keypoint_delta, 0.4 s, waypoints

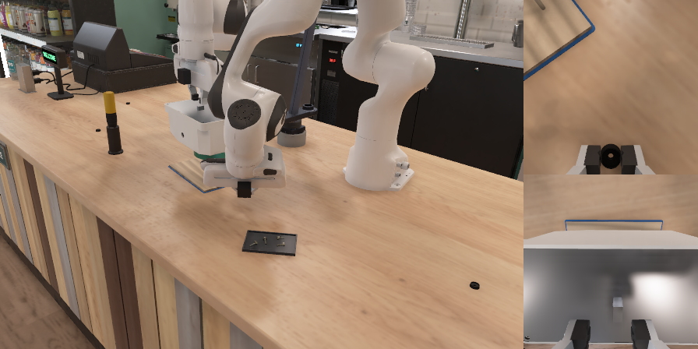R -165 319 1191, 0 100 0, 60 1 -80, 33. L -31 506 1009, 0 87 50, 100 0 0, 16. Camera 547, 1 42 91, 100 -2 0

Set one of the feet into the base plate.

R417472557505496517512500522 L482386507487498503517498503
